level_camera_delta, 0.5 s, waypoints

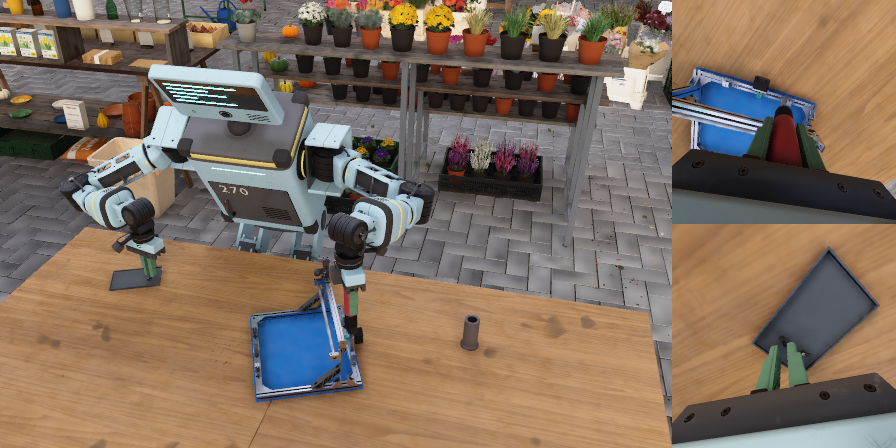R -579 1160 1611, 0 100 0, -88 0 48, 11. L 21 1012 1254, 3 100 -5, 23 -6 -97, 31. Base. Camera 1190, -1 53 85, 100 2 0

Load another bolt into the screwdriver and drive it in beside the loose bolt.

R499510501500491500500 L500501500500500501469
